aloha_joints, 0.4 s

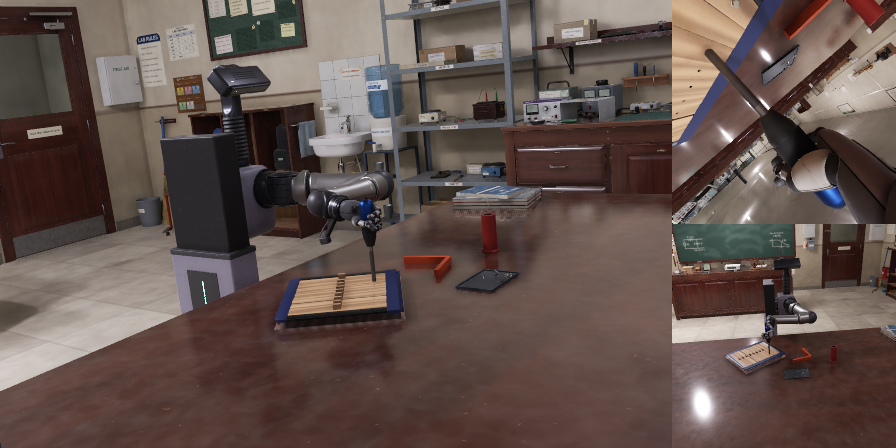R joints 86 61 -88 120 -7 83 4, -172 -628 174, -71 -69 -12, 70 -71 -6, 0, tips 13 43 101, 19 46 102, 4 33 101, -9 39 97. Torso joints 601. Base. Camera -1496 -1586 526, 76 61 -20, 60 -79 -11
[1.506, 1.068, -1.537, 2.103, -0.118, 1.453, 0.070, 0.00, 0.013, 0.043, 0.101, 0.019, 0.046, 0.102, 0.004, 0.033, 0.101, -0.009, 0.039, 0.097, 0.601, 0.000, 0.000, 0.000]

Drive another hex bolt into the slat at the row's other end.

[1.494, 1.069, -1.577, 2.107, -0.140, 1.462, 0.112, 0.00, 0.017, 0.053, 0.097, 0.017, 0.037, 0.098, 0.004, 0.036, 0.104, -0.009, 0.041, 0.098, 0.601, 0.000, 0.000, 0.000]
